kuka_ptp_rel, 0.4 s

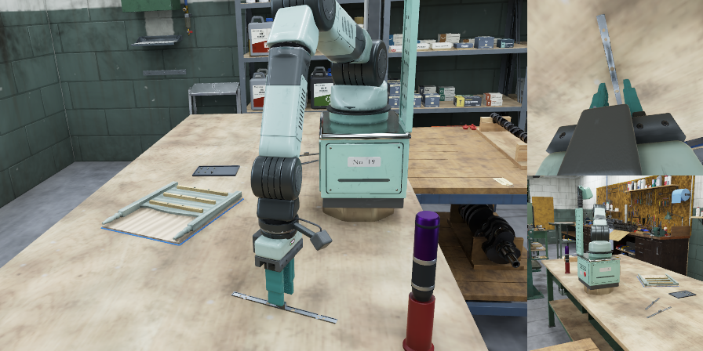R joints -68 61 5 91 -10 28 101, 165 467 793, 0 0 -100, -36 -93 0, 30. Camera 81 1213 1284, 13 -93 -33, -99 -12 -5

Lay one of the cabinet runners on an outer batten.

PTP_REL {A1 -0.11, A2 1.17, A3 -0.16, A4 -0.59, A5 0.03, A6 -0.58, A7 -0.03}
GRIP(18.3)
